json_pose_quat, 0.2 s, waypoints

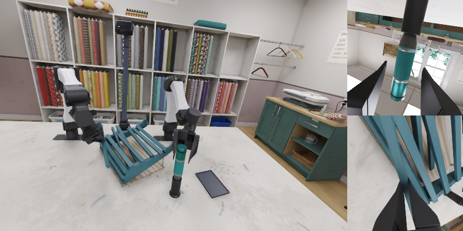R 314 -56 138, -8 43 -90, -24 87 43, 10. L 467 294 145, 89 -39 -22, 40 92 -1, 62. Camera 990 135 556, -91 18 -37, 15 98 11
{"right": {"position": [0.314, -0.056, 0.138], "rotation": [0.013, 0.126, -0.967, -0.223], "gripper": 0.010}, "left": {"position": [0.467, 0.294, 0.145], "rotation": [0.612, 0.159, 0.764, -0.130], "gripper": 0.062}}

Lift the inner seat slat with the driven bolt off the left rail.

{"right": {"position": [0.313, -0.092, 0.128], "rotation": [0.036, 0.097, -0.946, -0.306], "gripper": 0.000}, "left": {"rotation": [0.613, 0.159, 0.763, -0.130]}}
